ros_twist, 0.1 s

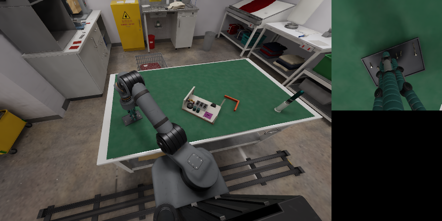R 543 293 22, -13 -2 -99, -66 75 7, 14. Base. Camera 12 153 772, 58 -13 -80, -22 -98 0

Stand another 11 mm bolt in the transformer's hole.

twist: {linear: {x: -0.002, y: -0.005, z: 0.022}, angular: {x: 0.00, y: 0.00, z: 0.00}}
gripper: {position: 0.033}
cmd_vel: {linear: {x: 0.000, y: 0.000}, angular: {z: 0.00}}
